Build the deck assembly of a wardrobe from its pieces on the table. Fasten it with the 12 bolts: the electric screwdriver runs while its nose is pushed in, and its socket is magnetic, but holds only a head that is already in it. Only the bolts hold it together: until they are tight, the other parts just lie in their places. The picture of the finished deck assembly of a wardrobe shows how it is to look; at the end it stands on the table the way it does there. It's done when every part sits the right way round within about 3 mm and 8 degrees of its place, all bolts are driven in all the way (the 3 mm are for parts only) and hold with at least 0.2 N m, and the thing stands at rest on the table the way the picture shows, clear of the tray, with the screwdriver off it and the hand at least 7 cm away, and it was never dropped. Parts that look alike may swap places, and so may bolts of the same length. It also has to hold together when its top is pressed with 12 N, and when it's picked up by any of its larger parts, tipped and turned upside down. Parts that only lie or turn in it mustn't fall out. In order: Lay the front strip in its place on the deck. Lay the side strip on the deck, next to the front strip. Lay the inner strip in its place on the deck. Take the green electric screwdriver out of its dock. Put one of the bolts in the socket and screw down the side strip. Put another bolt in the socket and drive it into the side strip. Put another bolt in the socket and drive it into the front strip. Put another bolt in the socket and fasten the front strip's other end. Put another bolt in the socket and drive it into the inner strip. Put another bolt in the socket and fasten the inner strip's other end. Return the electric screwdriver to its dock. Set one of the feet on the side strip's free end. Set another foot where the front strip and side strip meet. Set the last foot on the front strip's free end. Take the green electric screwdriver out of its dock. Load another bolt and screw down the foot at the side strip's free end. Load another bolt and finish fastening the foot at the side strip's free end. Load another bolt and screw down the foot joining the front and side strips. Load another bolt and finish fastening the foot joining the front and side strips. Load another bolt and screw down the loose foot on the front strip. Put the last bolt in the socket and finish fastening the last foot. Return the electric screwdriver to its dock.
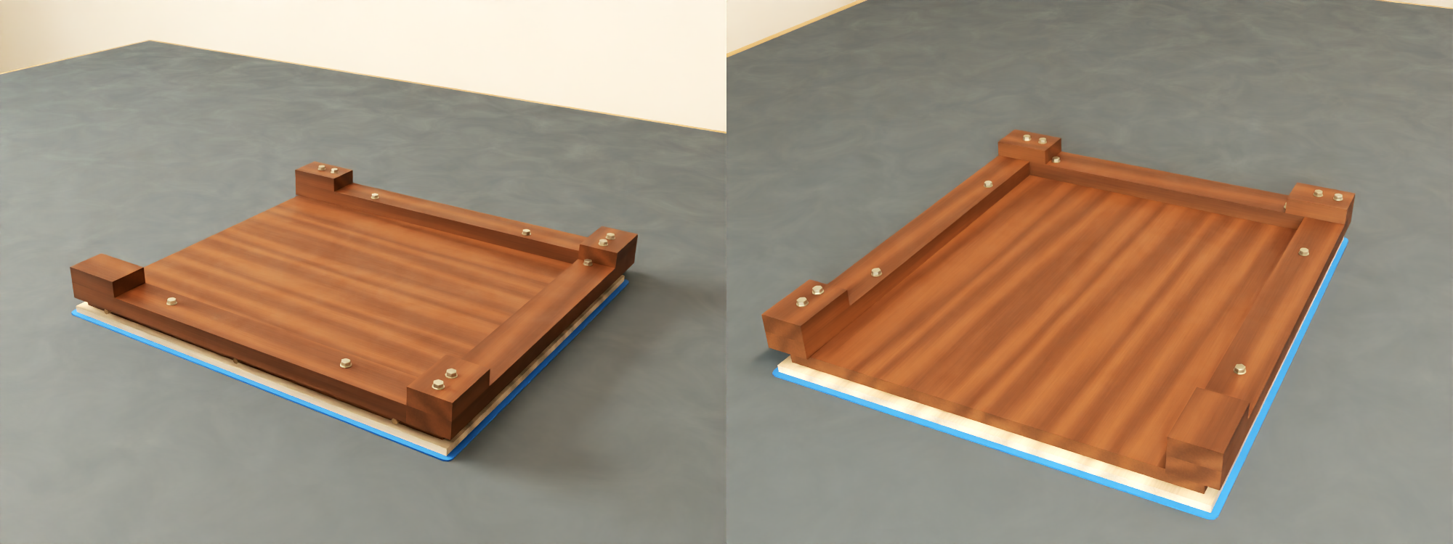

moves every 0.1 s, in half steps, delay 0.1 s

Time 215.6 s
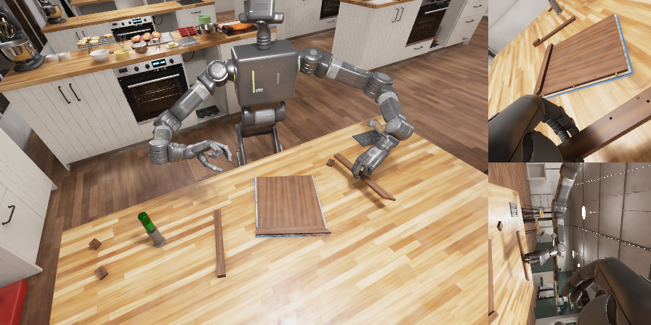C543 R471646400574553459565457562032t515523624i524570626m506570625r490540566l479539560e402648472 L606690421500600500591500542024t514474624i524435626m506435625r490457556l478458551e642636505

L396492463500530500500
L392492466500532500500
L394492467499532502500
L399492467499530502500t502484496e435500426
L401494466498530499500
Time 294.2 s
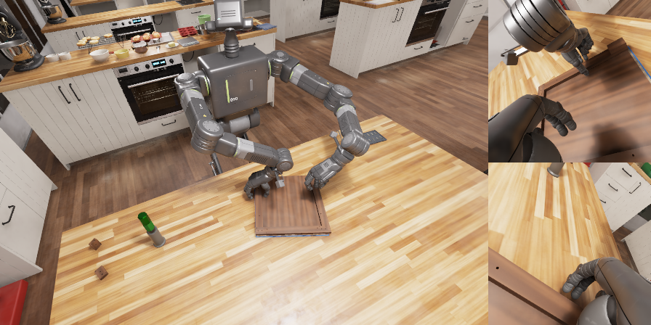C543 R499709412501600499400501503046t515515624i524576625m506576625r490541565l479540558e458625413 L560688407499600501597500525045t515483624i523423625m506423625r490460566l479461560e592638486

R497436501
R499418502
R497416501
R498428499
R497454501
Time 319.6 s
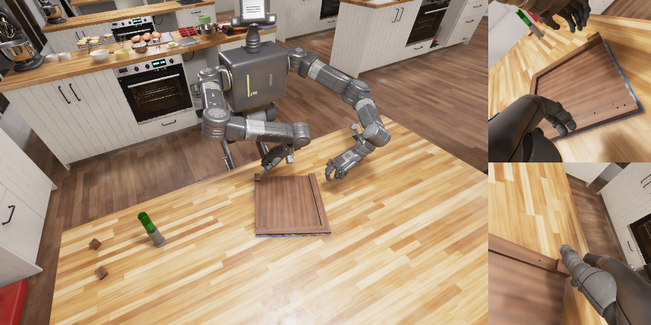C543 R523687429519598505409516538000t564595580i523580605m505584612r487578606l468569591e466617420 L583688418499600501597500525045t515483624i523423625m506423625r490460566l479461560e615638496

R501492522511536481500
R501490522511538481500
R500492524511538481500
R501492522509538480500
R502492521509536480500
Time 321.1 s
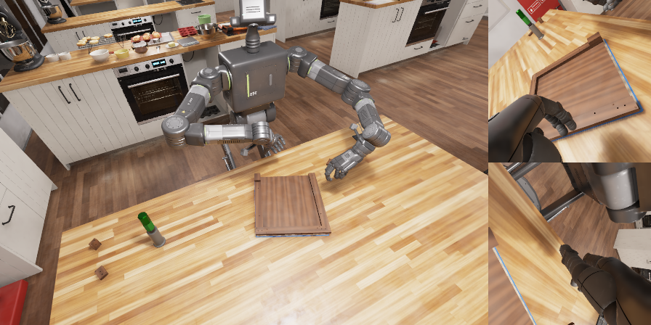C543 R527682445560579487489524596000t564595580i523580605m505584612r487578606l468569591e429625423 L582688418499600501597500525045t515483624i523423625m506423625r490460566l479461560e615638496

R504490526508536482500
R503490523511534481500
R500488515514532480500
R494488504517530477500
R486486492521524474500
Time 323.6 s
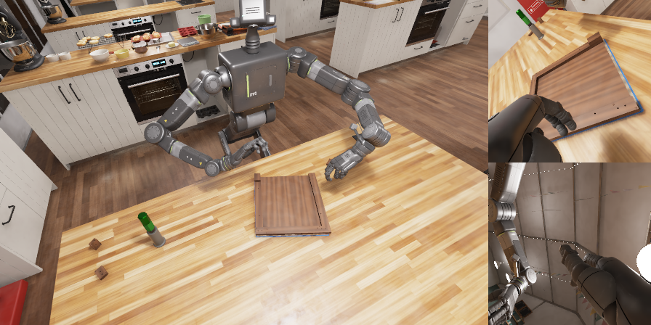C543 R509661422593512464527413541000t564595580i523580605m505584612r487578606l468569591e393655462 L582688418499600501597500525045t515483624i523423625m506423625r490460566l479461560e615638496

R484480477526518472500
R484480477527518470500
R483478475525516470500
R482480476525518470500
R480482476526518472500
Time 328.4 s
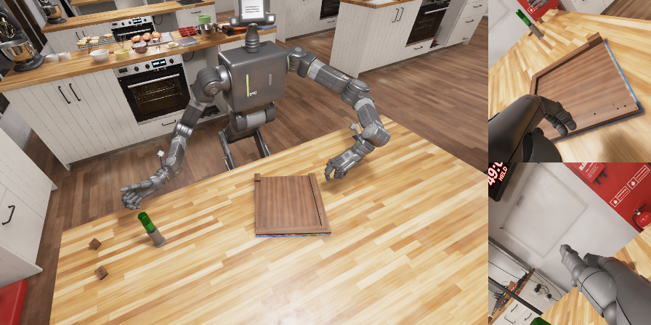C543 R391672379517500401401498483000t564595580i523580605m505584612r487578606l468569591e405682507 L582688418500600501597500525045t515483624i523423625m506423625r490460566l479461560e615638496

R502498501
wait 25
R502496492
R499496478
R491496452
R484496429
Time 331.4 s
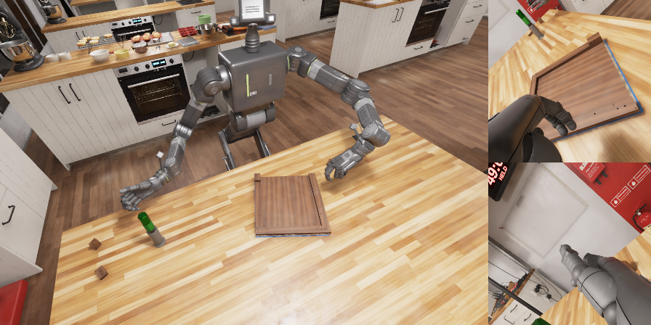C543 R390672376516500401401498484000t564595580i523580605m505584612r487578606l468569591e405682505 L582688418500600501597500525045t515483624i523423625m506423625r490460566l479461560e615638496

R488494415
R498494413
R518496427
R536496446
R550498468
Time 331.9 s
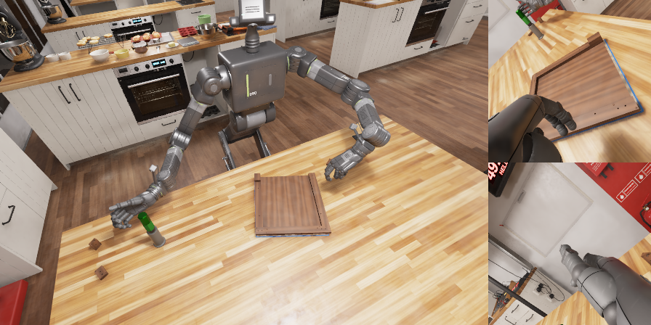C543 R390672357516499401401498484000t564595580i523580605m505584612r487578606l468569591e406681487 L582688418500600501597500525045t515483624i523423625m506423625r490460566l479461560e615638496

R555498481
R555498490
R549496494
R539498496
R525496498
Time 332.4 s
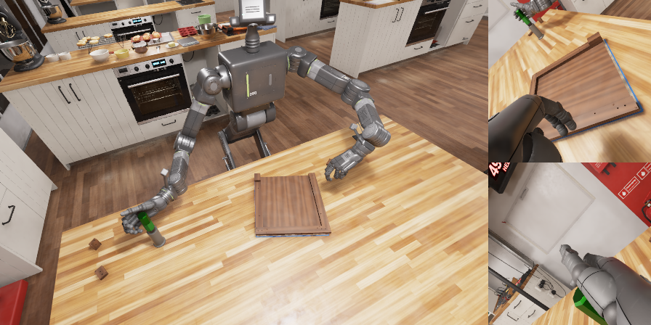C543 R402672353516500401401498484000t564595580i523580605m505584612r487578606l468569591e412683480 L582688418500600501597500525045t515483624i523423625m506423625r490460566l479461560e615638496

R515496500
R506496501
hold
hold
hold
Re494496499
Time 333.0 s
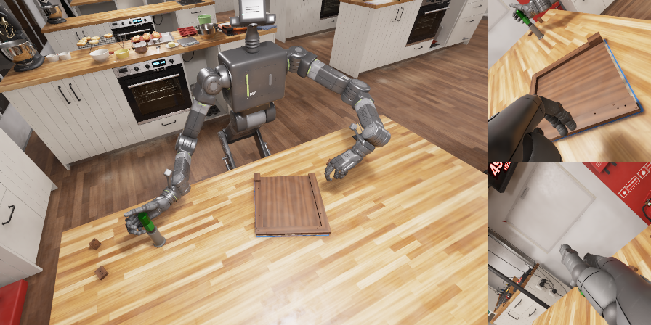C543 R405672352516500401401498484000t564595580i523580605m505584612r487578606l468569591e413684479 L582688418500600501597500525045t515483624i523423625m506423625r490460566l479461560e615638496

Ri500493496m500491496r500492496l501494496
Ri499487493m500485492r500487492l502489493
Ri499488492m500486492r500487492
Ri500489492m500488491r501489491l500499500
Ri500491491m500490490r501490490l499504503
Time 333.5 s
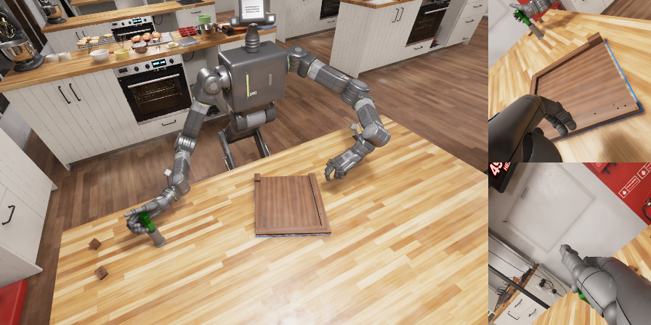C543 R404672352516500401401498484000t564595580i522568598m505570604r487565598l470559585e413683479 L582688418500600501597500525045t515483624i523423625m506423625r490460566l479461560e615638496

Ri500491490m500491489r501491490
Ri500493490m500492489r500493489
Ri500494490m500493489r500494489
Ri500494490m500493488r500494489
Ri500495492m500493488r500501502
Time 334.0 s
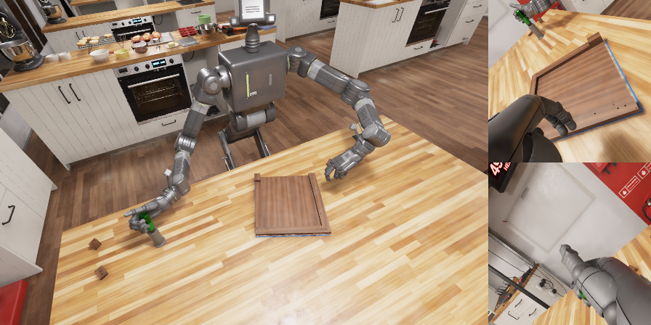C543 R405672352516500401401498484000t564595580i522555582m505556586r488553583l469563588e413683479 L582688418500600501597500525045t515483624i523423625m506423625r490460566l479461560e615638496

Ri500501502m500494488
Ri500500499m499500500r500500499l500497498
Rt499501500m500500499r500500499
Rt497502499i500500499m500500499l501497498
Rt496502499i500499499m501500499r500499499l501497498
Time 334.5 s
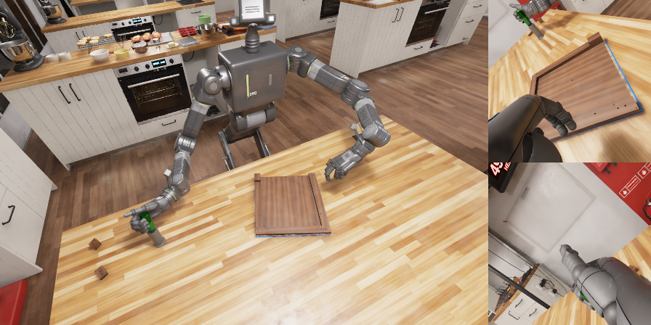C543 R404672352516500401401498484000t564596580i522553580m505552581r488552582l469561587e413683479 L582688418500600501597500525045t515483624i523423625m506423625r490460566l479461560e615638496

Rt497501499i500499498m500500498r500499498l501497498
Rt497501499i500499498l500497498
Rt497502499m500499498l500498498
Rt496502499
Rt496502499r500499498l500498498
R502494505i500499498m500499498l500498498
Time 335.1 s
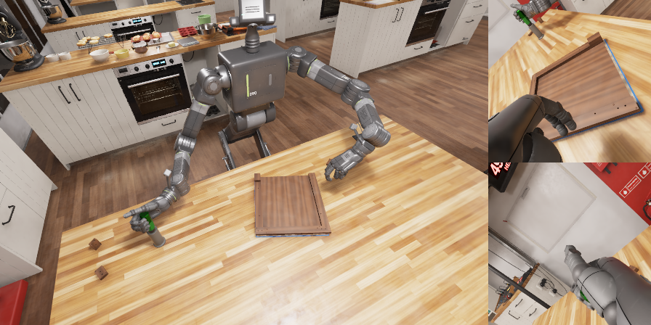C543 R404672352517500401401498483000t558599578i522553580m505551581r488552582l470557583e412683479 L582688418500600501597500525045t515483624i523423625m506423625r490460566l479461560e615638496

R502486505l500498498
R503470503m500499497r500499498
R501448503i500499497
R496426498m500499497r500499498
R494410495501500498500r500499498
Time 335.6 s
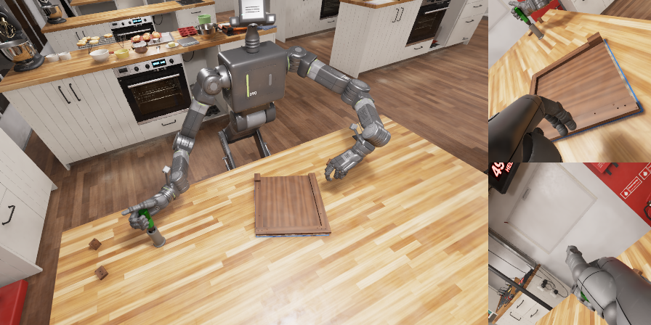C543 R404666352516499401401498484000t556600578i522551579m505550580r488550580l470555582e411682479 L582688418500600501597500525045t515483624i523423625m506423625r490460566l479461560e615638496

R493400490t501499501i500499497m500499497l500499499
R493400490503500499500t504498501r500499498
R494420493t507497502r500499498
R497444497t507497501i500499497m500499497r500499498l501499499
R500470500t505498501r500499498
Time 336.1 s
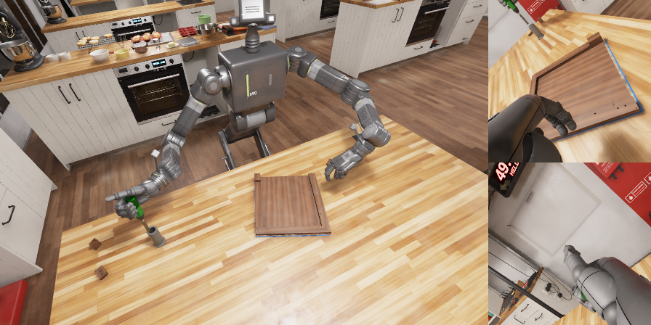C543 R403646350516500401401499484000t561597579i522550578m505549578r488548579l470554581e402673472 L582688418500600501597500525045t515483624i523423625m506423625r490460566l479461560e615638496

Rr500499498
Ri500499497m500499497r500499498l500499499
Rr500499498
R501496503
Ri500499497m500500497r500499498l500499499
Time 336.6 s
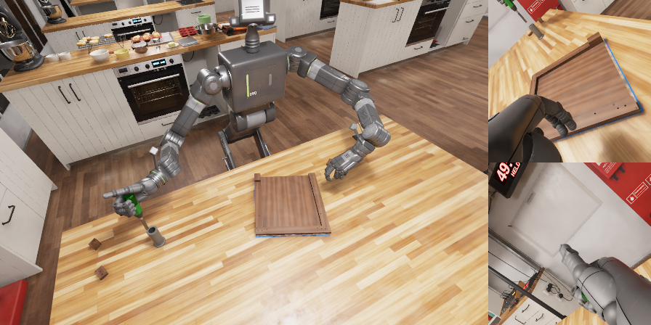C543 R403644349516500401401499484000t565595580i522549577m505547577r488547578l470553580e401672471 L582688418500600501597500525045t515483624i523423625m506423625r490460566l479461560e615638496

hold
Rm500500497r500499498
Rr500499498l500499499
Rm500500497
Rr500499497
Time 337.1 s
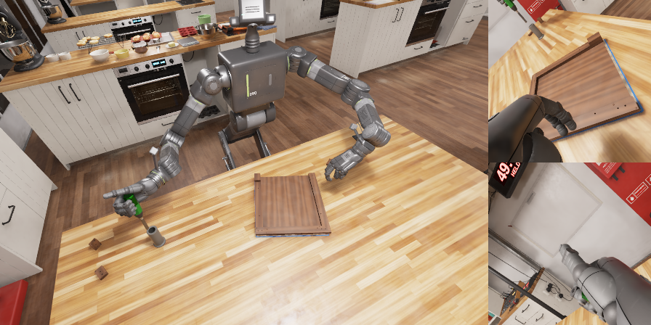C543 R403644349516500401401499484000t565595580i522548577m505546577r488546577l470552579e401672471 L582688418500600501597500525045t515483624i523423625m506423625r490460566l479461560e615638496

Rl500499499
Rm500500497
Ri500499497
hold
Rm500500497
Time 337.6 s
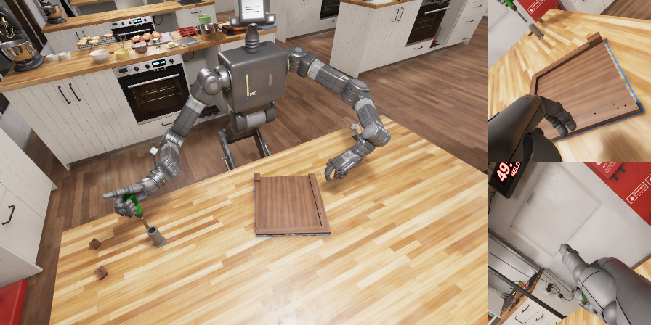C543 R403644349516500401401499484000t565595580i522547577m505546577r488545577l470551579e401672471 L582688418500600501597500525045t515483624i523423625m506423625r490460566l479461560e615638496

hold
Rr500499497
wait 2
Rm500500497
Rl500499499
hold
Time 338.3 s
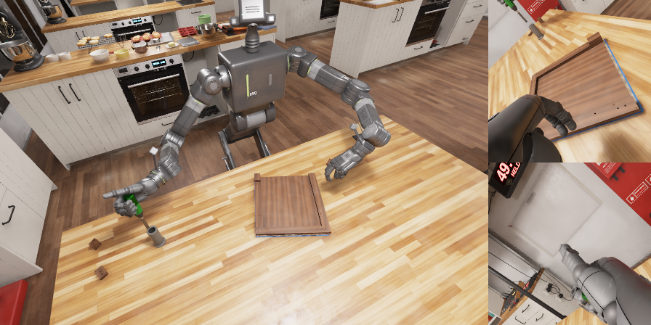C543 R403644349516500401401499484000t565595580i522547576m505546576r488544576l470551579e401672471 L582688418500600501597500525045t515483624i523423625m506423625r490460566l479461560e615638496

hold
Ri500500497m500500496
hold
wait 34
Lt500503501i499495501m500506498
Lt500513502i497485502m499518487
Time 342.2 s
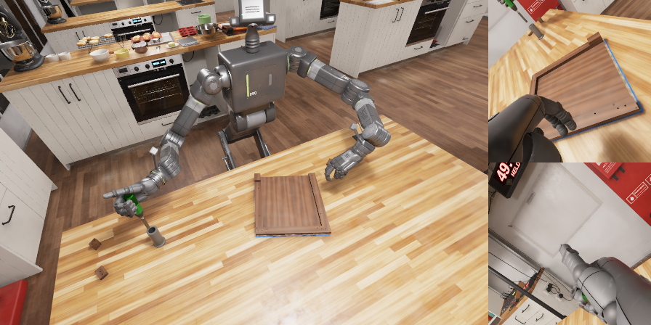C543 R403644349516500401401499484000t565595580i522547576m505545576r488544576l470550578e401672471 L582688418500600501597500525045t515483624i523423626m506423625r490460566l479461560e615638496

Lt500522500i495478500m499530468
Lt500525498i494479498m500525459
Li495485496m501514467
Lm501505483
Lm500502493
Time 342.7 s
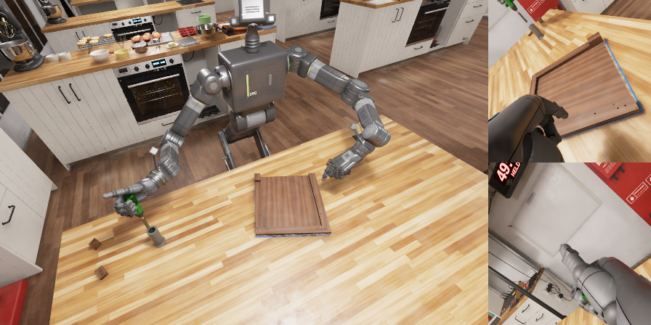C543 R403644349516500401401499484000t565595580i522547576m505545576r488544576l470550578e401672471 L582688418500600501597500525070t515511624i516396624m506456581r490460566l479461560e615638496

Li499499500m500500495
hold
hold
Lm500500499
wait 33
Le498508499
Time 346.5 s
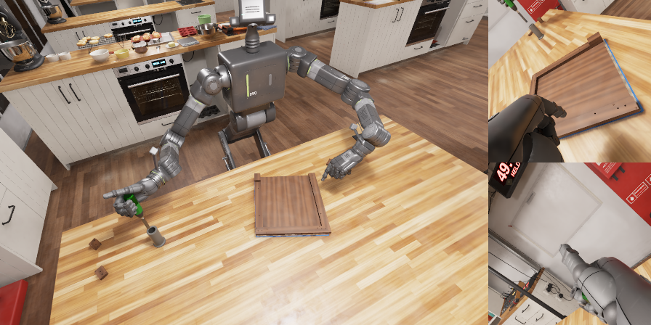C543 R403644349516500401401499484000t565595580i522547576m505545576r488544576l470550578e401672471 L582688418500600501597500525071t515512623i515394624m506456574r490460566l479461560e615638496

Le491522500
Le485536500
Le478542499
R501496503503500499500 Le477544498
R501496503 Le475542497
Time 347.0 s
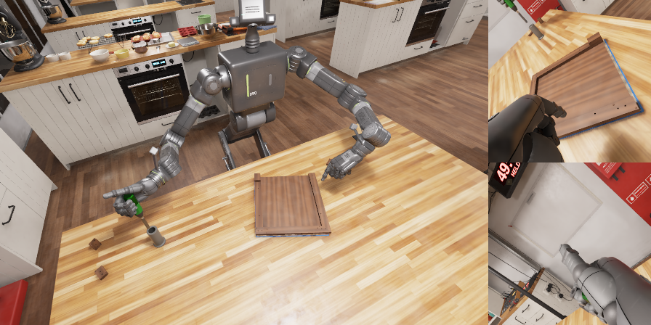C543 R403644349516500401401499484000t565595580i522547576m505545576r488544576l470550578e401672471 L582688418499600501597500525072t515512623i515394624m506456574r490460566l479461560e612644496

Le472540494
Le470538493
Le470532493
hold
hold
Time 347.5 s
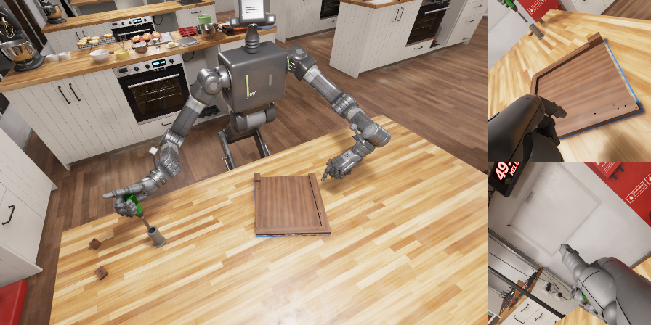C543 R403644349516501401401500484000t565595580i522547576m505545576r488544576l470550578e401671471 L582688418499600501597501525072t515512623i515394624m506456574r490460566l479461560e606653495

hold
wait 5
L502498505t500492501i500503501
L510500516500498500500t500487502i500508502
L520504529500494500500t501485500i500511502
L537508550499490502500t500488495i500513500
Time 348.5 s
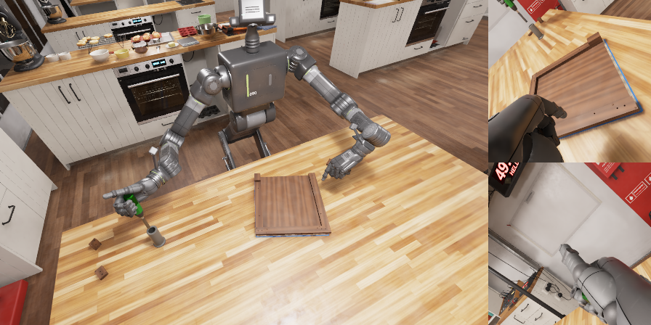C543 R403644349516501401401500484000t565595580i522547576m505545576r488544576l470550578e401671471 L583689419500600501597500525063t515505624i515398625m506456574r490460566l479461560e606654496

L551512567499486502500t500490490i500511495
L564514582497484501500t501489484i500510490
L566514586499482502500t501491487i501511483
L567514588499482502500t501489491i501510487
L566512587499482502500t501489496i501510492
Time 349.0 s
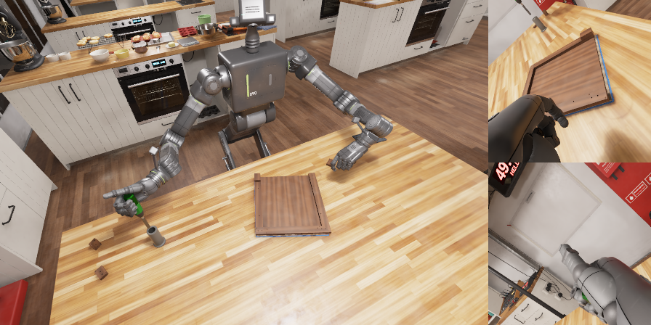C543 R403644349516501401401500484000t565595580i522547576m505545576r488544576l470550578e401671471 L595692434499600500593501536034t516486610i515418616m506456574r490460566l479461560e615660514

L567512590499482502500t501490499i501510498
L568512591500482500500t501491500i501511500
L569512589500482500500i502512500
L568510586499482502500i501505500
L568512586499482502500t500496500i501506500
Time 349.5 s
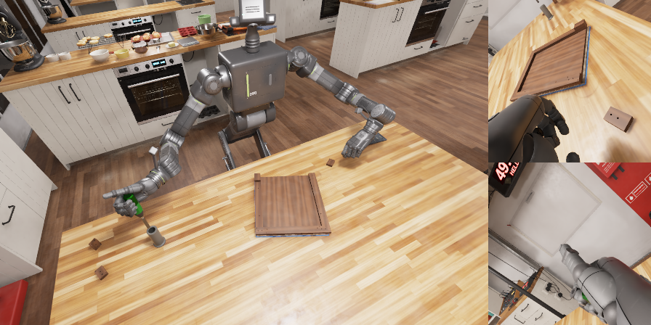C543 R403644349516501401401500484000t565595580i522547576m505545576r488544576l470550578e401671471 L610695455499600499587502549011t517472607i517434608m506456574r490460566l479461560e623660539

L567512588499482502500t499500500i500502499
L564516586499482502500t500502498i501505498m500500499r500500499l500500499
L564516586499482502500t500498498i501507497m500500497r500500497l501500497
L565518585500482500500t501494496i501509496
L566514586500482500500t501494498m500500497r500500497
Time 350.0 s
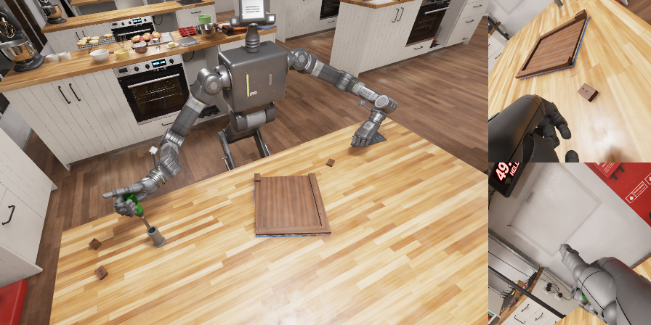C543 R403644350516501401401500484000t565595580i522547576m505545576r488544576l470550578e401671471 L626698475497600497578504562006t517470606i519442606m506456573r490460565l479461559e626654562

L566514587500482500500t501495498m500500497r500500497l500500497
L566514587499482502500t500501503i499493504m500500502r500500502l500500502
L565514589499482502500m500500502r500500502l500500502
L566516587499482502500r500501503
L563514584500484500500m500500502r500500502l500500502
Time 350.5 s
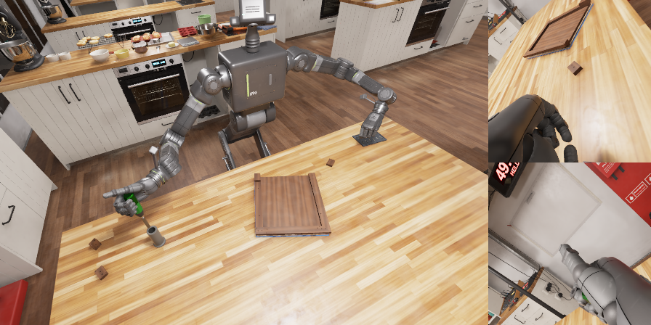C543 R403644350516501401401500484000t565595580i522547576m505545576r488544576l470550578e401671471 L642702496497600496568505573001t518465606i519442607m506457572r490460564l479461558e625643579

L555514576500486500500m500500502r500500502
L542510557502488501500m500500502
L527508537502492501500
L515502516
hold
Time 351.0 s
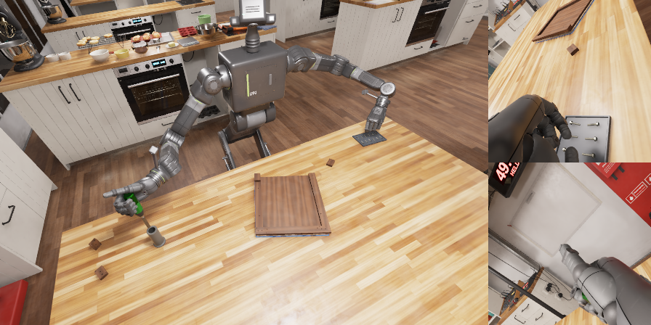C543 R403643350516501401401500484000t565595580i522547576m505545576r488544576l470550578e401671471 L654705512497600495559506580003t518466607i518440608m506457574r490460566l479461559e622643586

hold
hold
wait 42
L500504500
L499514497500498500500
L498528495
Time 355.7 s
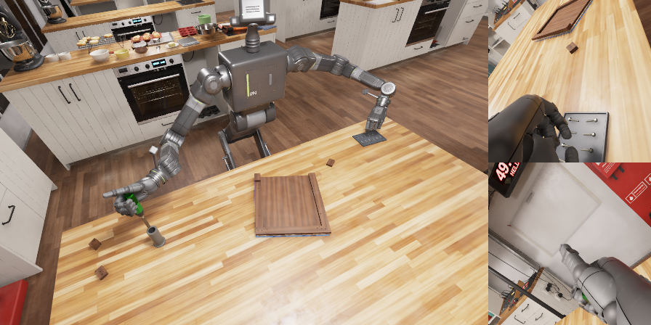C543 R403643350516501401401500484000t565595580i522547576m505545576r488544576l470550578e401671471 L654705513497600495559506580003t518466607i518440608m506457574r490460566l479461559e622643586

L498540495
L500544496
L499538497
L499526497
L498518499
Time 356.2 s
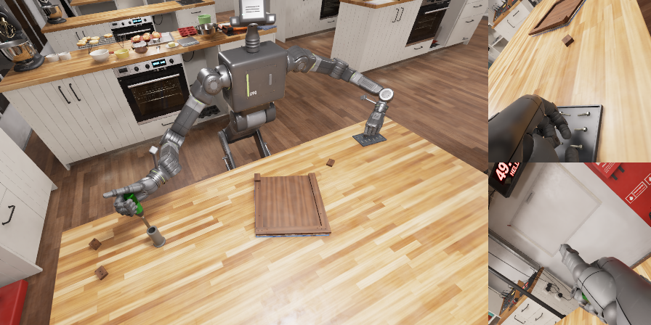C543 R403644350516501401401500484000t565595580i522547576m505545576r488544576l470550578e401671471 L654713512497600495558506581003t518466607i518440608m506457574r490460566l479461559e621647584

L501510498
hold
hold
hold
hold
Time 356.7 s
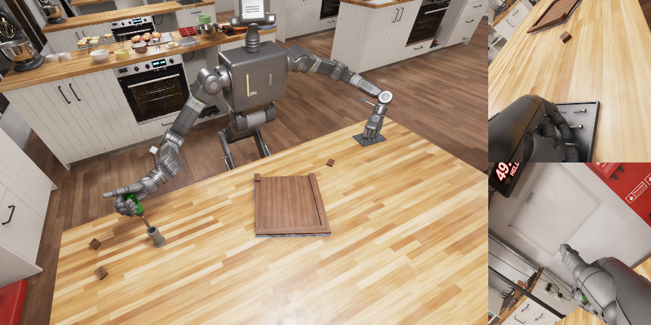C543 R403643350516501401401500484000t565595580i522547576m505545576r488544576l470550578e401671471 L654716511497600495558506581003t518466607i518440608m506457574r490460566l479461559e621649583

hold
hold
L500500500
L500502500
L500504500
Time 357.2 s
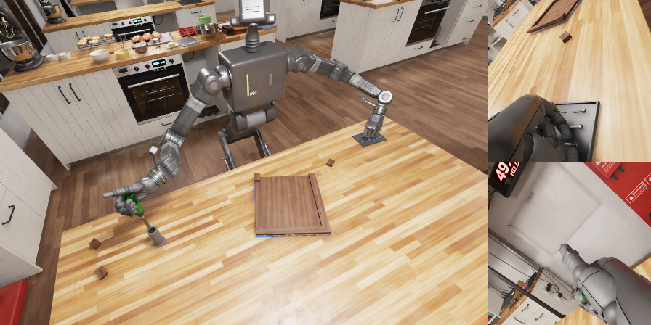C543 R403643350516501401401500484000t565595580i522547576m505545576r488544576l470550578e401671471 L654716511497600495558506581003t518466607i518440608m506457574r490460566l479461559e621649583

L500506500
hold
Li500501500
Lt500499500i500502499
Lt500496499i500504498m500500498r500499498l500500499
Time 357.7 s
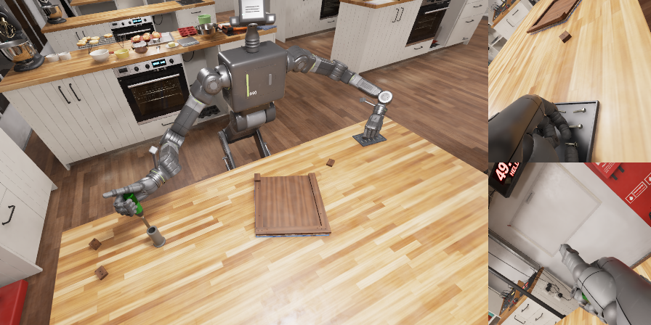C543 R403644350516501401401500484000t565595580i522547576m505545576r488544576l470550578e401671471 L654716511497600495558505581003t518466606i519440608m506457574r490460566l479461559e621649583

Lt501494497i501506497m500500497r500500497l500500497
Lt500494497i501506497m500500497r500500497
Lt500497499i500503499m500500497r500500497l501500497
Lt500497500i500503500m500500497r500500497l501499497
L501502498m500500497
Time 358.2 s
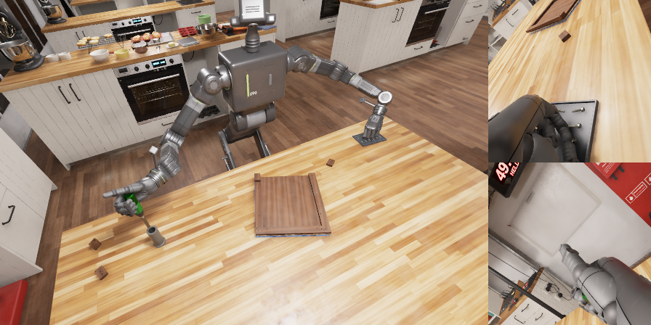C543 R403644350516501401401500484000t565595580i522547576m505545576r488544576l470550578e401671471 L654717512497600495558505581000t518460603i519446605m506457571r490460563l479461557e621649583

L500504500t500497499i500504499m500500497r500500497l500500498
L500504500t500497499m500500497l500500498
Lt500498500i500502500m500500497r500499497l500500498
Lt500496499i500503499m500500497
Li501504499m500499498r500499498l500499499
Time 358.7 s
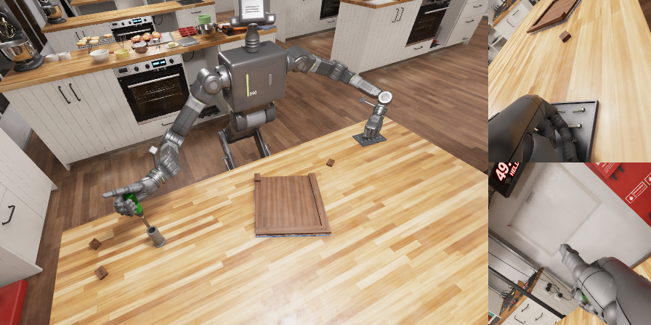C543 R403644350516501401401500484000t565595580i522547576m505545576r488544576l470550578e401671471 L654717511497600495558506581000t518460604i519446606m506456566r490460559l479460553e621649583

Lt501495498i501504498m500499498r500499499
Li501505498r500499499l500499499
Lm500499499l500499499
Lr499499499
hold
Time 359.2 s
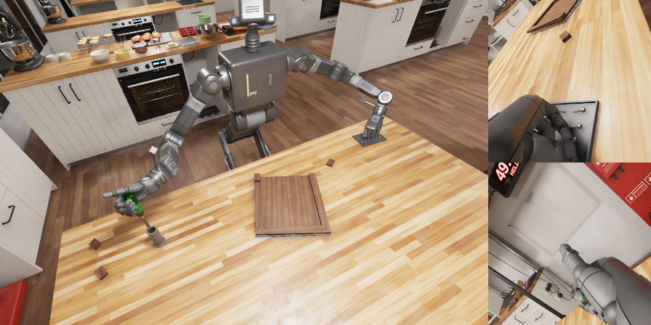C543 R403644350516501401401500484000t565595580i522547576m505545576r488544576l470550578e401671471 L654716511497600495558506581000t518460604i519447606m506455563r490458557l479459551e621649583

Lr500499499
hold
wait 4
Le458584481
hold
L500502500
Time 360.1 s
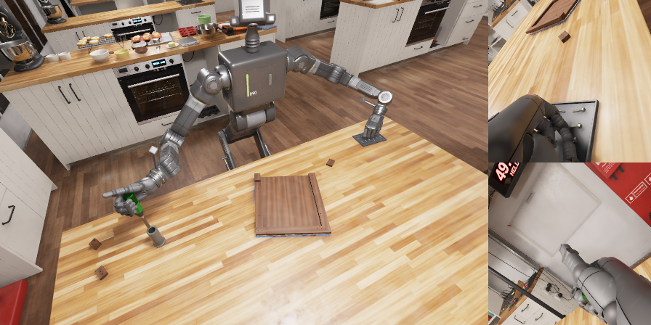C543 R403643350516501401401500484000t565595580i522547576m505545576r488544576l470550578e401671471 L654716511497600494559506581000t518460604i519447606m506455563r490457556l479459551e619653582

L500498500t500498500i500502499
L501488498m500501502r500500502l500500502
L501474498m500501503r500501503l500501502
L501464498m500501504l500501503
L500464500t500497499i500503499
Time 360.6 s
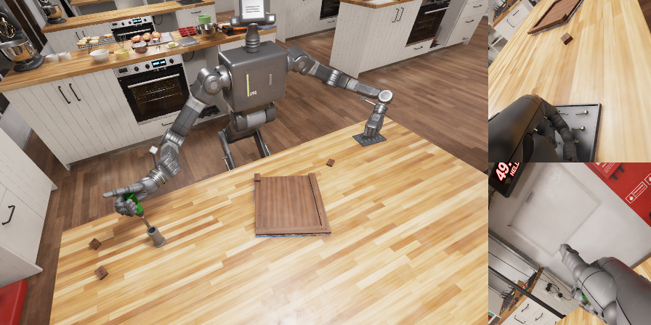C543 R403643350516501401401500484000t565595580i522547576m505545576r488544576l470550578e401671471 L654714511497600495558506581000t518460605i519447607m506456565r490458558l478459553e616659581

L500474500i501504498m500500501l500500501
Lt501496498m500500499l500500499
Lt501495497i501505497m500499498r500499499l500499499
Lt501494497i501506497r499499498l500499498
Lm500499498
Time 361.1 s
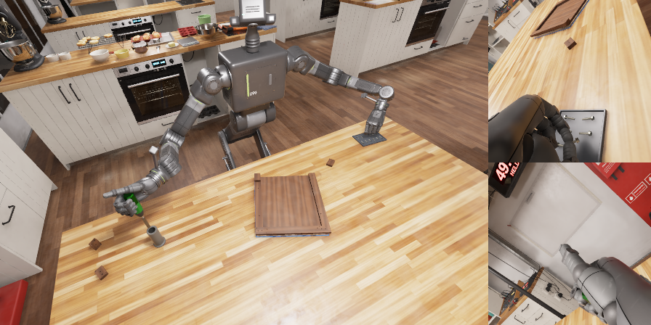C543 R403643350516501401401500484000t565595580i522547576m505545576r488544576l470550578e401671471 L654709511497600495558506581000t518459605i519447607m506456565r490458558l478459553e616657582

Lr500500498
hold
Li501506496m500500499l500500499
Lr500499499
hold
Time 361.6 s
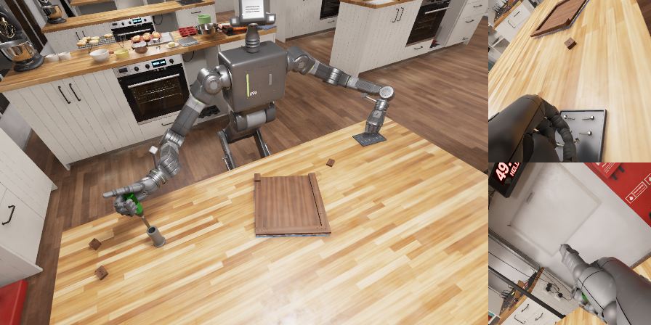C543 R403643350516501401401500484000t565595580i522547576m505545576r488544576l470550578e401671471 L654709511497600495558506581000t518460606i519447607m506455563r490458556l478459551e616657582

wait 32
L500498500
R508496502 L497494497499498502500
R517494506500498500500 L494488493501498503500
R534490513500494500500 L485482484505498509500
R546488519502492501500 L475476473507498514500
R564482527502488501500 L461470460511498520500
